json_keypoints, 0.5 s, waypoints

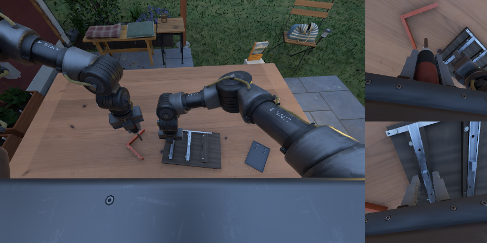R 400 54 53, 0 0 -100, -10 -99 1, 25. L 393 208 213, 1 0 -100, 34 -94 0, 31. Base. Head 0 60. Camera 117 0 754, 50 0 -87, 0 -100 0
{"right": {"points": [399.9, 54.9, 172.7, 401.9, 76.8, 52.6, 397.3, 31.8, 52.9]}, "left": {"points": [391.5, 207.7, 333.1, 401.8, 184.0, 213.2, 384.2, 232.3, 213.1]}, "base": [0.0, 0.0, 0.000], "head": [-0.001, 1.048]}

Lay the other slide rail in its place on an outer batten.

{"right": {"points": [400.2, 54.8, 195.2, 401.9, 77.4, 75.2, 397.7, 32.4, 75.1]}, "left": {"points": [391.0, 207.8, 334.0, 397.8, 193.9, 214.1, 387.4, 222.5, 214.0]}, "base": [0.0, 0.0, 0.001], "head": [0.001, 1.046]}
